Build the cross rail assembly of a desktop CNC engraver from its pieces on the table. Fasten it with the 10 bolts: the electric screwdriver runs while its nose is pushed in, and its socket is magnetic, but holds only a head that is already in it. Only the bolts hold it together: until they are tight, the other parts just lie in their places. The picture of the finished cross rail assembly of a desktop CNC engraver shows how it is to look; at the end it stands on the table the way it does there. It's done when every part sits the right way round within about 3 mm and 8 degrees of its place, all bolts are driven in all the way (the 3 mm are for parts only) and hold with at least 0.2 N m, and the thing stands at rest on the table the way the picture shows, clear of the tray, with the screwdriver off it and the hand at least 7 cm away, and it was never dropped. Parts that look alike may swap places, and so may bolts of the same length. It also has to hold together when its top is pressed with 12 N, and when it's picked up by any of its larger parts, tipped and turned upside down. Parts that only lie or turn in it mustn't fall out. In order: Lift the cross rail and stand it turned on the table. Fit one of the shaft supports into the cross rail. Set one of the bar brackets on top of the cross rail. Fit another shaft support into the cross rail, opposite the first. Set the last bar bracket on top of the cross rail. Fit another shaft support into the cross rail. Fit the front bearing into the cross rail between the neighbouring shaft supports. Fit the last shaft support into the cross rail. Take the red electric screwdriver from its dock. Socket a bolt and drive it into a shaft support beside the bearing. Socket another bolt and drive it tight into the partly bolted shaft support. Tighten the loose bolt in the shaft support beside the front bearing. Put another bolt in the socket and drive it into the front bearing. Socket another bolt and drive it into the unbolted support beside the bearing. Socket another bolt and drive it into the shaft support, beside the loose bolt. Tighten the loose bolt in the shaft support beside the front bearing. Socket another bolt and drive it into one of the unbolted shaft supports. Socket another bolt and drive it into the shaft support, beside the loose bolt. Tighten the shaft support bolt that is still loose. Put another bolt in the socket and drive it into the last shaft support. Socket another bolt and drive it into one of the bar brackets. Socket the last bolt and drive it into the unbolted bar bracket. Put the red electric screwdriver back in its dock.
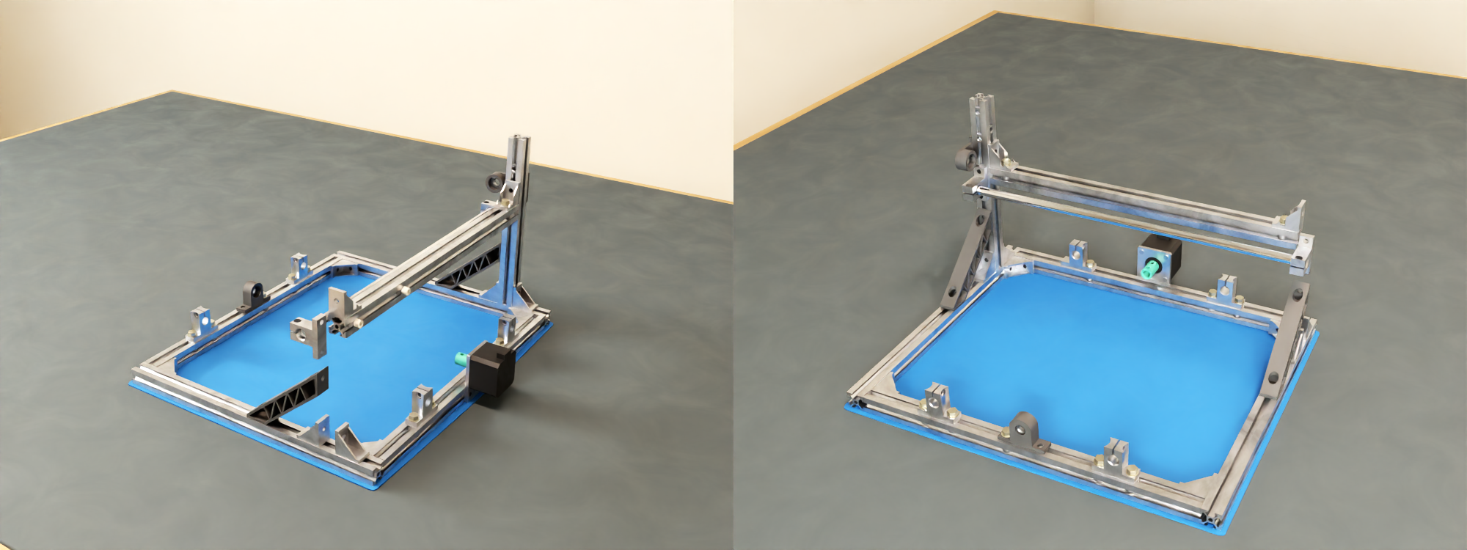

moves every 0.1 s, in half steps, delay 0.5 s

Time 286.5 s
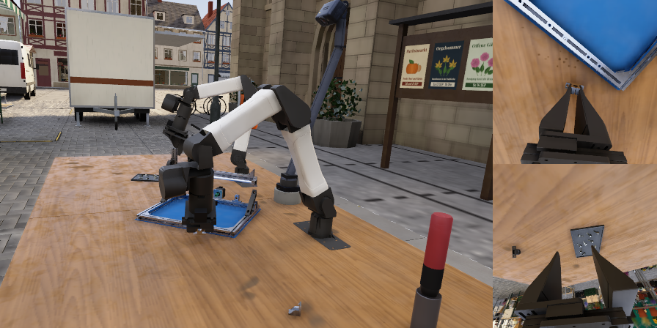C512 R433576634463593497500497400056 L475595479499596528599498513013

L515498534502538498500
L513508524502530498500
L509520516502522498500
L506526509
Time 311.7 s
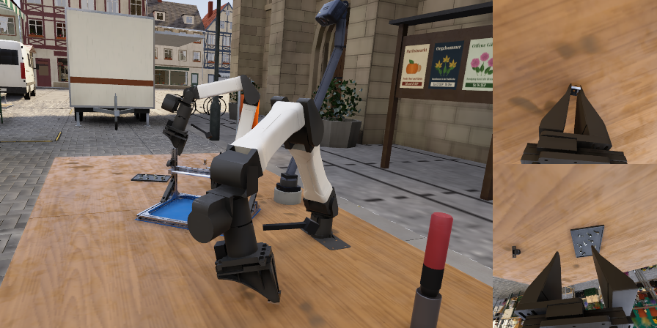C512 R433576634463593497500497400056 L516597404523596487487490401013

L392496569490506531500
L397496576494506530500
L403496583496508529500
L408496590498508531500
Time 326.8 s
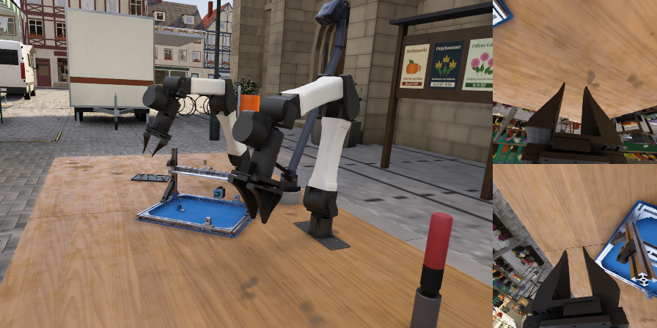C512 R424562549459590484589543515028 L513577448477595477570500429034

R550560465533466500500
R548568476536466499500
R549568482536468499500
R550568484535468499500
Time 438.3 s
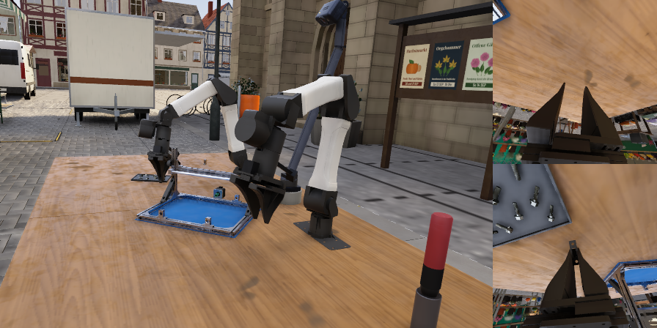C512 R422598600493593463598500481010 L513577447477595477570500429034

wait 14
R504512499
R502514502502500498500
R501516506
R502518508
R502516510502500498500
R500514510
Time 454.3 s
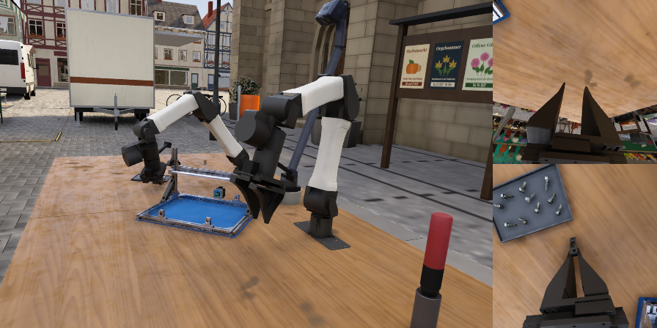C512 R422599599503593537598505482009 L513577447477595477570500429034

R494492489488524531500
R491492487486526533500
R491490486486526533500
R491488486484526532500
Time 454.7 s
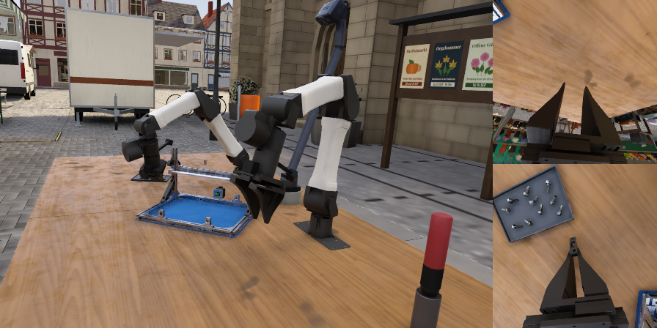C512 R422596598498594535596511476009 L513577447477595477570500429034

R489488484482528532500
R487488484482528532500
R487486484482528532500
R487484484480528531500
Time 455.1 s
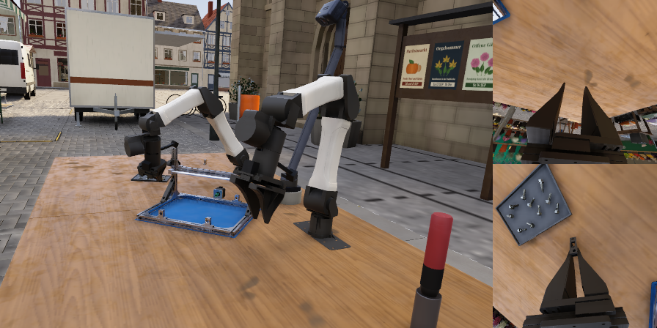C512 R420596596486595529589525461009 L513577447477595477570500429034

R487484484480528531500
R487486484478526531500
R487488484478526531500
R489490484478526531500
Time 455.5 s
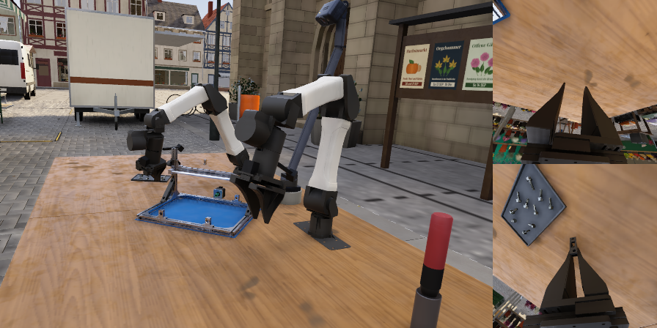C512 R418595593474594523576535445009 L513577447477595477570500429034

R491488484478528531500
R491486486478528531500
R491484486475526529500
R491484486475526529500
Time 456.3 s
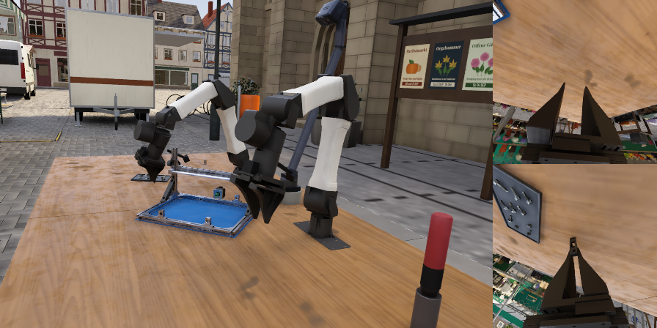C512 R415593588450586513541537417009 L513577447477595477570500429034

R500490492473526528500
R501492494473526528500
R504492497471524528500
R506492499471524528500
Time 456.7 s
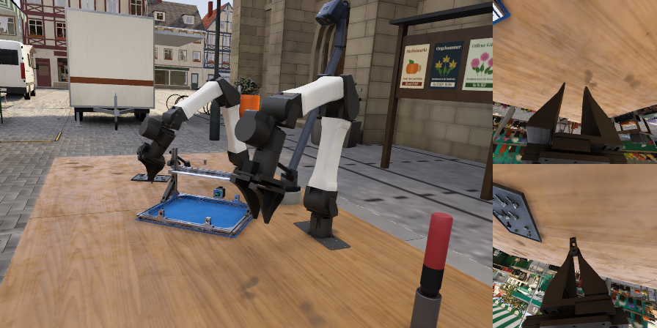C512 R414592586439579509523529407009 L513577447477595477570500429034

R508492500471524528500
R508494500471522526500
R511500502474520524500
R511506502479516518500
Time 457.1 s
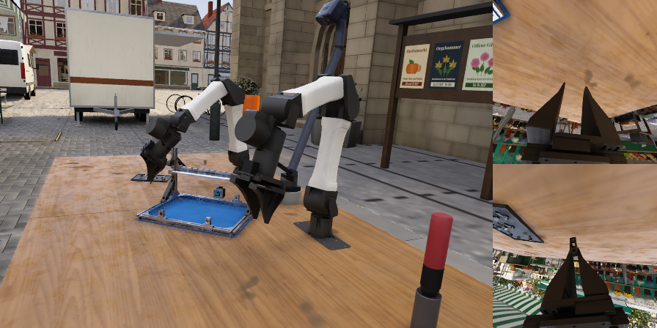C512 R414591585429570508505516401009 L513577447477595477570500429034

R510516500488512513500
R506522501
R504518499
hold
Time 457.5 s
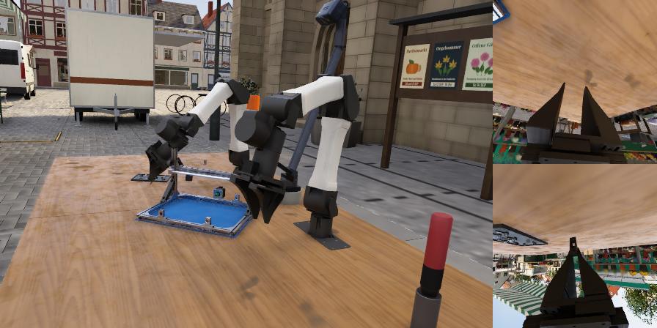C512 R415591585421561507491499400009 L513577447477595477570500429034

R502512502
hold
hold
R502510502
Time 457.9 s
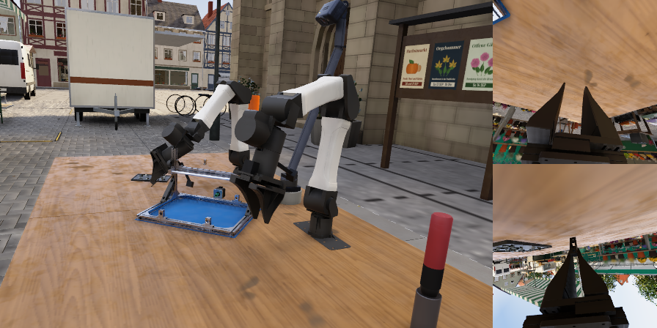C512 R416593585417556508485492402009 L513577447477595477570500429034

hold
hold
hold
hold
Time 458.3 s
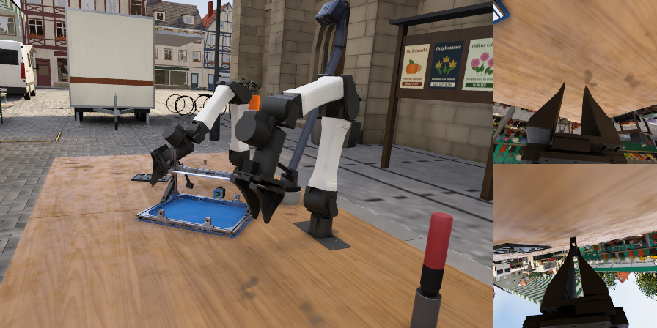C512 R416594585417555508485491402009 L513577447477595477570500429034

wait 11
R502510502
R502510502500500498500
R501514504
R500518508502500498500
R500518508
R500514508
R499512506
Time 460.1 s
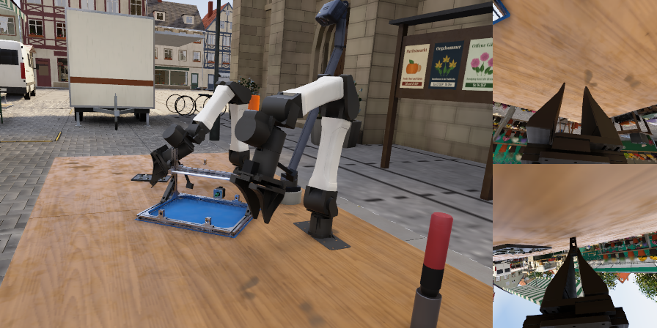C512 R416594585417555508485491402009 L513577447477595477570500429034

hold
R500508502
R500500500500500500521
R500498498
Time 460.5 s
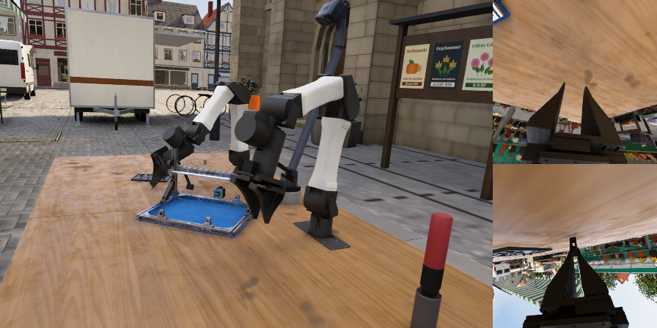C512 R416595586417556508485491402009 L513577447477595477570500429034

hold
R498498500500500500500
hold
hold
hold
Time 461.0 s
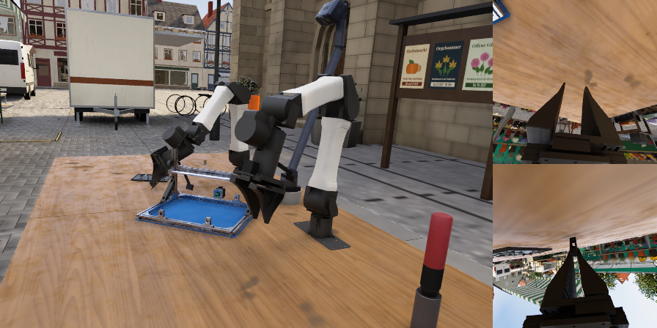C512 R416595586417556508485491402029 L513577447477595477570500429034

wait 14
R502494498
R505488497498500502500
R507478496
R513470495
R519468494500498500500
R515468495502496500500
R507470496504490497500
R499476496507486494500
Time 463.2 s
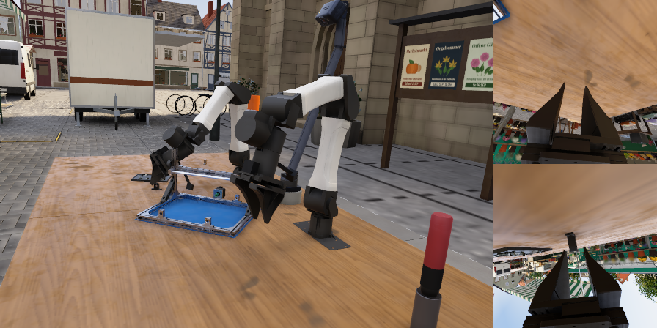C512 R417595585417556508485491402030 L513577447477595477570500429034

R496486493512478489500
R493488493516474487500
R491488496517470484500
R491488496517466484500
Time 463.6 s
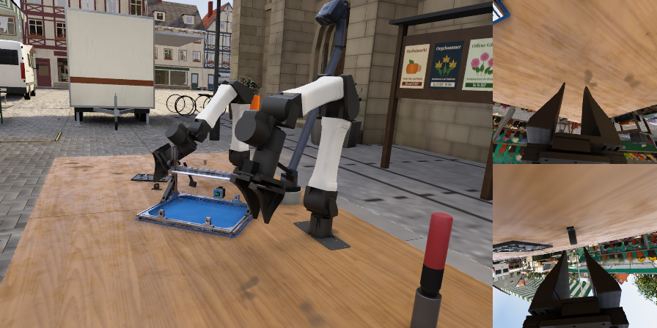C512 R420592585418556507486493401030 L513577447477595477570500429034

R491492498517462484500
R492496500519462484500
R494498501517462484500
R495500503517462484500
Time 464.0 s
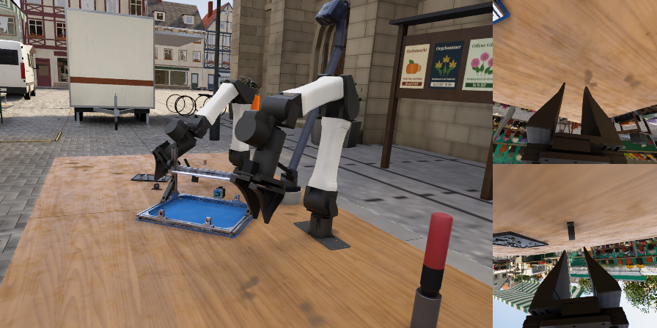C512 R419590584421561501499501400030 L513577447477595477570500429034

R495500505515460485500
R495502505515460485500
R497502505513460485500
R497502507511460485500
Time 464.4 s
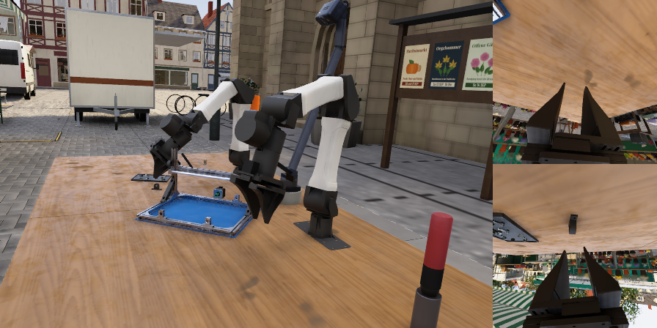C512 R418588584427568492521510403030 L513577447477595477570500429034

R495500507509458486500
R495498507508458488504
R495498505506458489500
R497498505504458491500
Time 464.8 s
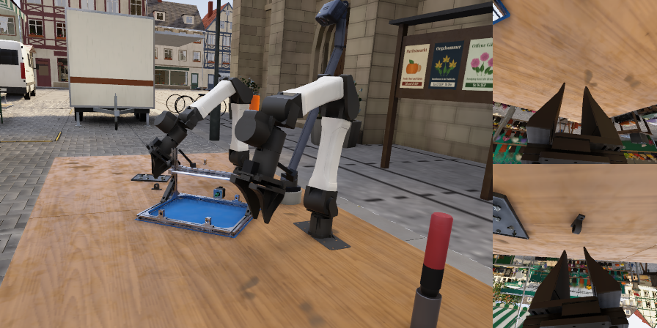C512 R418588585437575482544516411030 L513577447477595477570500429034

R497500505502456489500
R497504507500456490504
R502508508498458488504
R506514509496458489500
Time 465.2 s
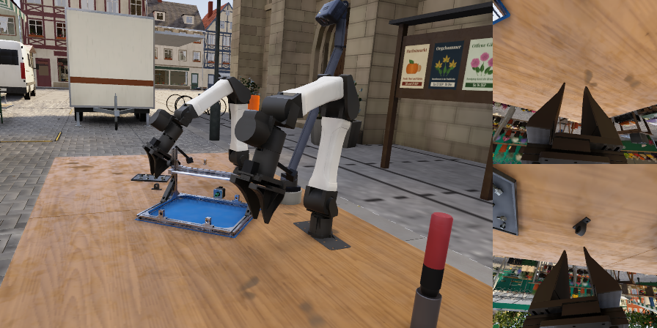C512 R418588586448581472565516426030 L513577447477595477570500429034

R508518511493458487500
R509518513489460488500
R510516510485462489500
R510512508484466491503
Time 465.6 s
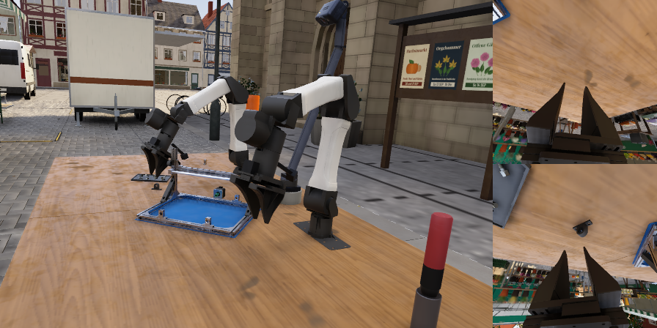C512 R417589587461584461582513445034 L513577447477595477570500429034

R507508505484472493500
R505504503489480494494
R500502502493488495500
R500500500
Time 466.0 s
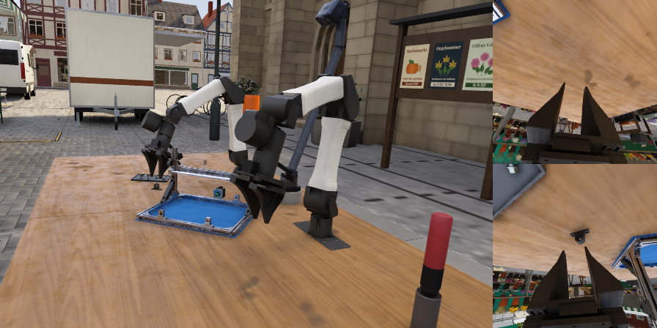C512 R419592589478584450594505466034 L513577447477595477570500429034

hold
R498500498498498500500
hold
hold
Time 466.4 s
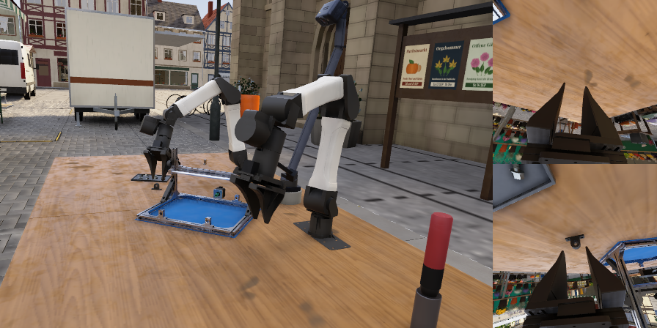C512 R421593590490580441598499481031 L513577447477595477570500429034

R496500501
hold
hold
R498500498
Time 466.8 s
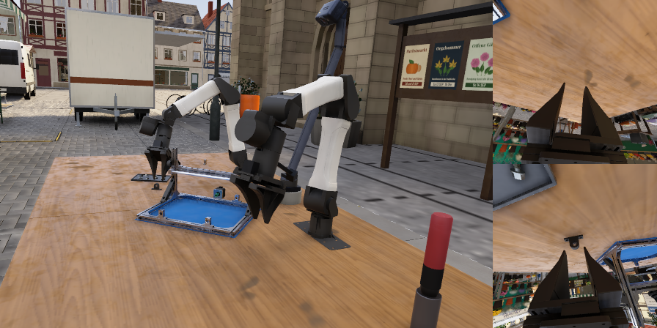C512 R421593590491580440598498482031 L513577447477595477570500429034

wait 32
R501508496500500498500
R505516495502500498500
R504524491
R505532485
R504536481
R505536483
R503530487
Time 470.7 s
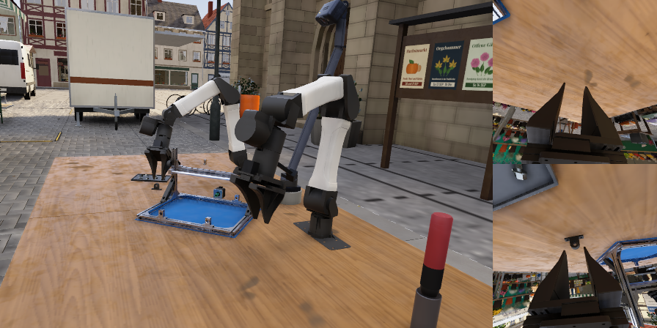C512 R421593590491580440598498483031 L513577447477595477570500429034

R502524491
hold
hold
hold
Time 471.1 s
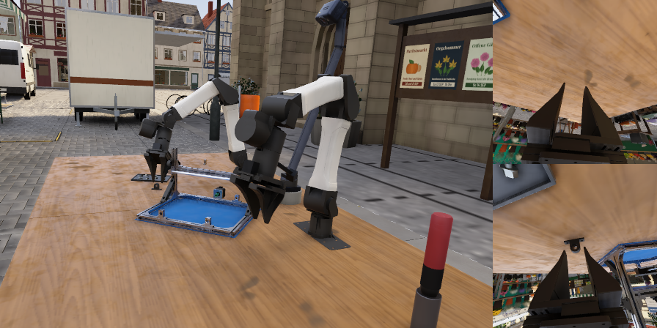C512 R421597587491580440598498483031 L513577447477595477570500429034

R504512499502500498469
hold
hold
hold
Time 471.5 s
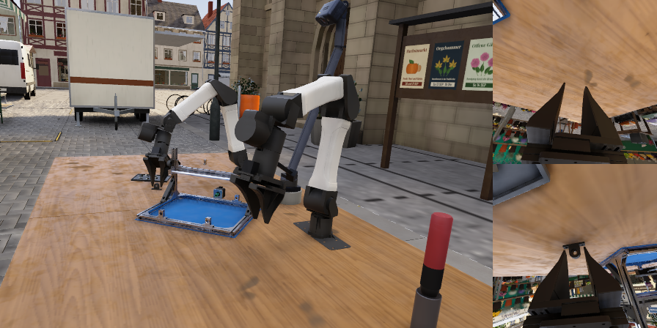C512 R421599586491580440598498483031 L513577447477595477570500429034

hold
hold
hold
hold
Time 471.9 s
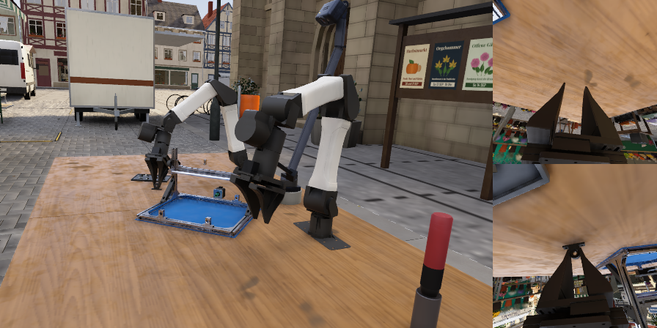C512 R421599586491580440598498483017 L513577447477595477570500429034

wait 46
R500504500
R496490503500500502500
R494480501498500502500
R494472499500500502500
R493462493
R487452486499500506500
R485450475
R485458458501498506500
R486456442504498507500
R485446427504498507500
R488438419504498507500
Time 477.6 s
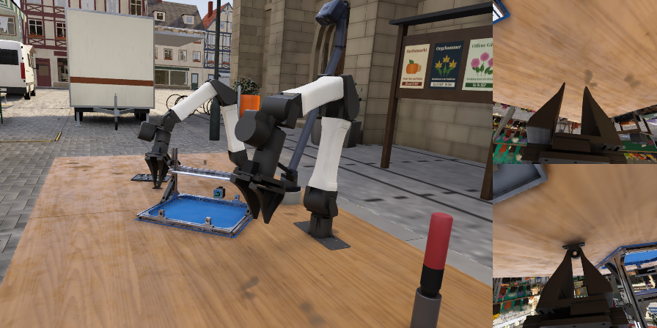C512 R421597586492580441598497483017 L513577447477595477570500429034

R494434411503500505500
R503434405503504504500
R513438402502510500500
R521442400499514496500
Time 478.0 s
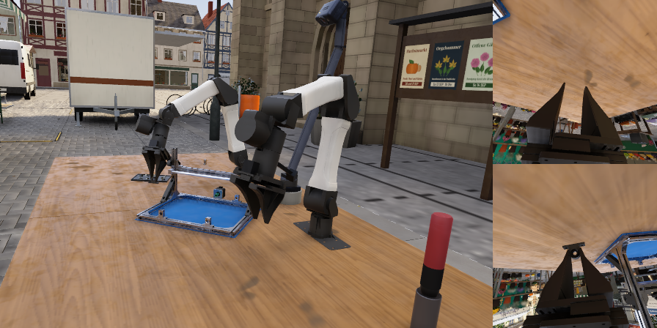C512 R419589578489580441599502484017 L513577447477595477570500429034

R526442397498518492500
R534444395496520491500
R542446394496520491500
R551450398494520491500
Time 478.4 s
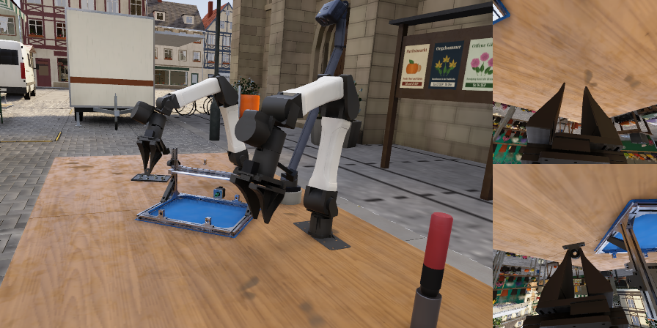C512 R418578563485580442598506483017 L513577447477595477570500429034

R555452401492520491500
R556456403490518492500
R552464404489516494500
R551486408491512496500
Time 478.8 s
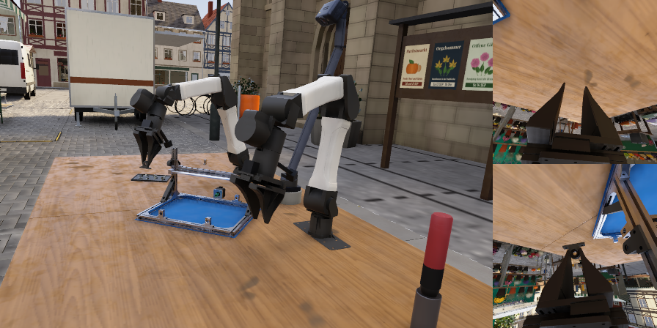C512 R422567546482579441596502473017 L513577447477595477570500429034

R553518420497506495500
R557552427503502495500
R561576430507498494500
R563586430507496496500
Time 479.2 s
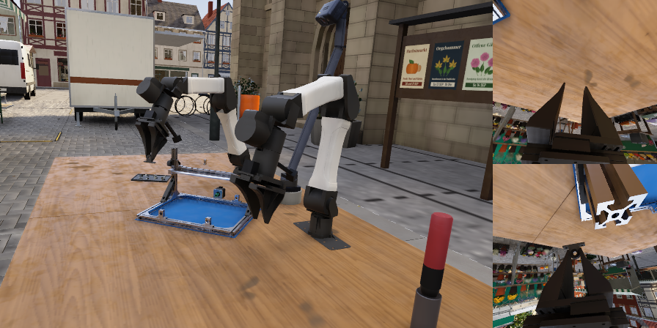C512 R431559529479576439593496462017 L513577447477595477570500429034

R568590431
R572592434506496499500
R575596436506496499500
R572594443506496499500
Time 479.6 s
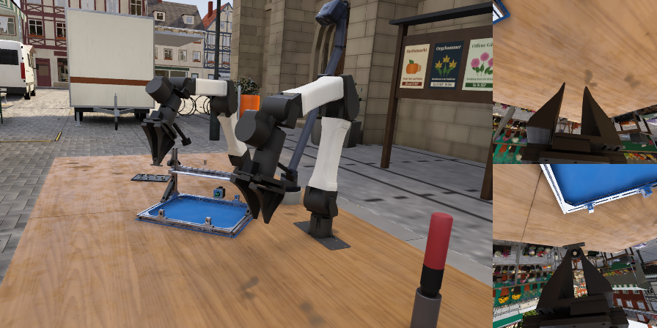C512 R440562516479576439591493459017 L513577447477595477570500429034

R565590450506496499500
R556582462
R541574471504498501500
R527562482
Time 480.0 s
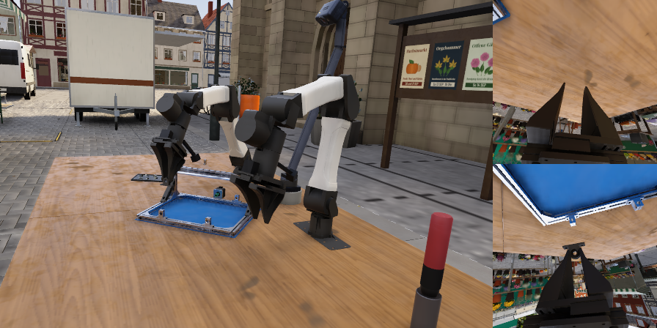C512 R452574504481578440592493461017 L513577447477595477570500429034

R514550489
R509538496502500500500
hold
hold
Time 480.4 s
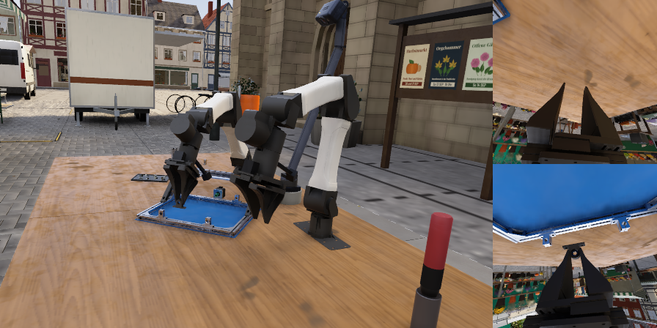C512 R462587496482579441593493463017 L513577447477595477570500429034

hold
hold
hold
hold
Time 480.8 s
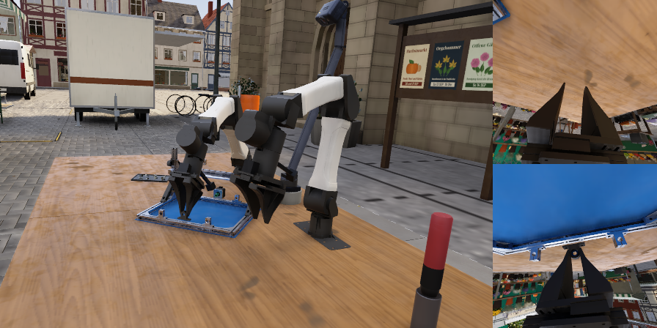C512 R464592494482579441593494464017 L513577447477595477570500429034

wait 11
R504520499
R503520495502500498500
R503518495500498498500
R503516493500498498500
hold
hold
hold
hold
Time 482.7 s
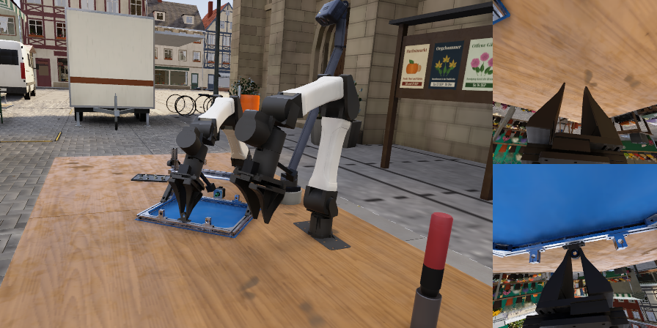C512 R464593494483579441593494464017 L513577447477595477570500429034

hold
hold
hold
hold
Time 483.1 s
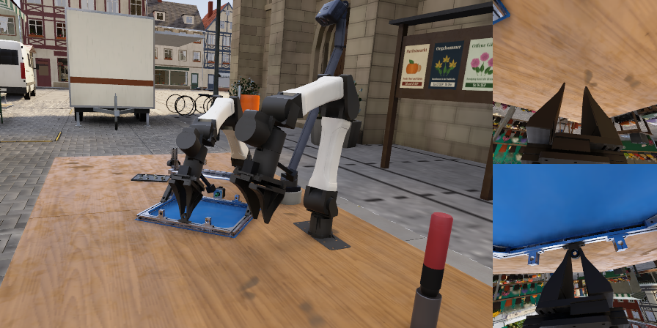C512 R464594494483579441593493464017 L513577447477595477570500429034

hold
hold
hold
hold
hold
hold
R502514498
R500518500502500500500
R500524502504500499500
R502524502
hold
R500524502
hold
hold
hold
hold
hold
hold
hold
hold
hold
hold
hold
hold
hold
hold
hold
R500526502
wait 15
R500524502504500499519
R500514500502500500500
R500502498500500500500
R498500498
hold
hold
hold
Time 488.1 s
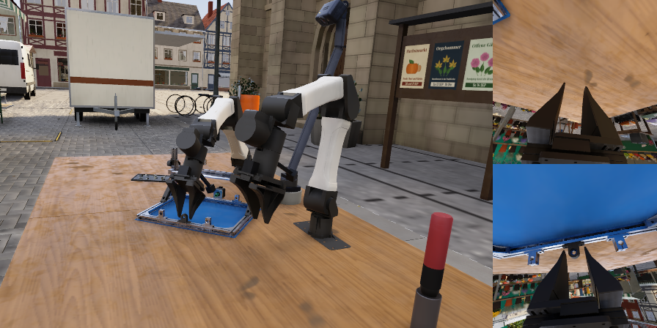C512 R464593494483579441593493464036 L513577447477595477570500429034

R500500498
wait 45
R500498500
R498492502498500500500 L503500495500498500500
R499486504 L504502489498496502500
R504482511500500500500 L508500478497490507500
R506472517 L513502465494482511500
R505458524 L524504448491474514500
R502448522498500500492 L532502436489468517500
R496446521496500501500 L538498425485464517500
R489448517494500501500 L543494422483464518500
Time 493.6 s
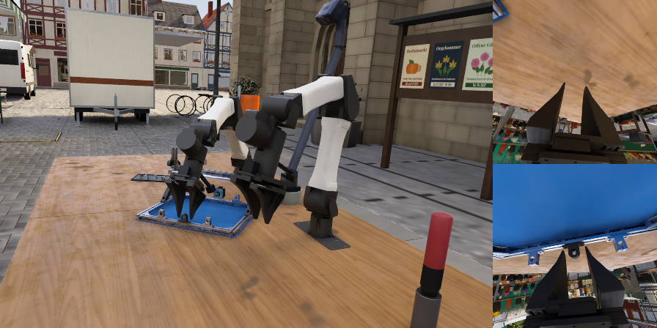C512 R464593494483579441593493464036 L514577446476594476572500430034

R473444509490502502500 L552492422481464518500
R458434502487502505500 L560490423478464515500
R442424497483504507500 L568488421476464511500
R427406494478504511500 L574484422473464509526
